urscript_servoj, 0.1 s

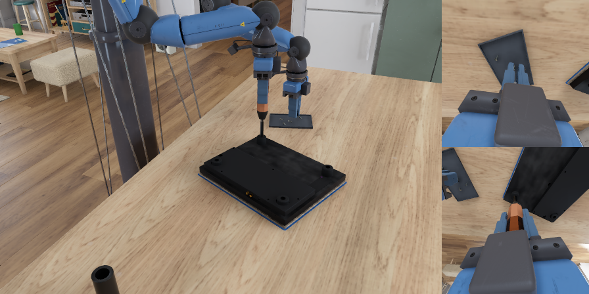R joints -35 11 87 0 -99 10, 427 32 183, 0 1 -100, 43 -90 -1, 31. L joints 4 3 72 -1 -75 -4, 432 241 43, 1 0 -100, 0 -100 0, 9. Torso joints 840. Base. Camera 923 -855 638, -51 69 -52, 82 58 -4
servoj([-0.6155, 0.1993, 1.5191, 0.0081, -1.7225, 0.1735]) # right
rq_move(170) # right
servoj([0.0673, 0.0455, 1.2640, -0.0091, -1.3066, -0.0653]) # left
rq_move(230) # left
set_torso([0.840])
set_base([0.000, 0.000, 0.0000])

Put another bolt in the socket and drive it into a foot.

servoj([-0.6151, 0.1951, 1.5123, 0.0066, -1.7051, 0.1733]) # right
rq_move(255) # right
servoj([0.0676, 0.0482, 1.2605, -0.0090, -1.3070, -0.0657]) # left
rq_move(229) # left
set_base([0.000, 0.000, -0.0002])
